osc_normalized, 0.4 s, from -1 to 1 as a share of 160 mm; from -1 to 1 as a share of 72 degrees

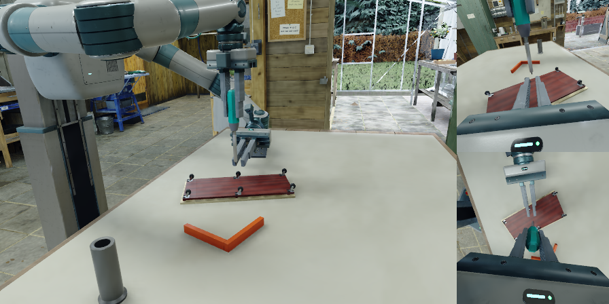R 601 -71 991, 0 0 -100, 96 -28 0, 28. L 599 -35 837, 0 -97 -25, -100 0 0, 15. Base. Camera 882 -897 1156, -33 89 -30, 94 33 -5

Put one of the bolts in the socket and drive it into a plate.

[0.000, 0.000, 0.000, 0.000, 0.000, 0.000, 1.00, 0.007, 0.159, 0.019, 0.001, 0.011, 0.071, 0.69, 0.000, 0.000, 0.000]
